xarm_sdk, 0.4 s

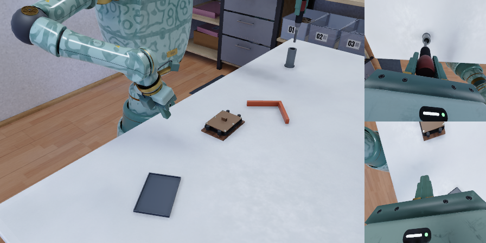R 411 -305 900, 0 42 -91, 100 0 0, 0. L 401 556 1018, 0 0 -100, -17 -99 0, 34. Base. Camera 1019 -918 1446, -55 62 -55, 75 66 0
right.set_servo_cartesian([410.8, -305.2, 899.5, 179.7, -24.9, 90.2])
right.set_gripper_position(0)
left.set_servo_cartesian([400.8, 556.0, 1017.6, -179.9, 0.3, -9.6])
left.set_gripper_position(264)
base.move(0.0, 0.0, 0.0)

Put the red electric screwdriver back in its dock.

right.set_servo_cartesian([410.7, -305.4, 899.5, 179.7, -24.9, 90.2])
right.set_gripper_position(3)
left.set_servo_cartesian([401.5, 553.3, 1008.2, -179.9, 0.3, -9.6])
left.set_gripper_position(189)
base.move(0.0, 0.1, 0.0)
